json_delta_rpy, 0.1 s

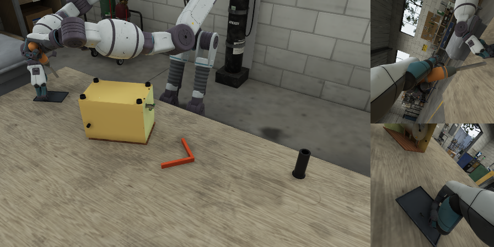R 716 -429 1, 0 1 -100, 73 68 1, 0, tips 24 49 133, 28 66 134, 9 54 89. L 922 -188 326, 55 -40 -74, 17 91 -37, 0, tips 85 -117 98, 31 -39 87, 7 -40 73. Base. Camera 1609 871 856, -71 -39 -58, -48 88 0

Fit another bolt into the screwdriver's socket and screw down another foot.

{"right": {"position": {"x": -0.2, "y": 0.0, "z": 1.9}, "middle": {"middle_x": 0.0, "middle_y": 0.0, "middle_z": -0.9}}}
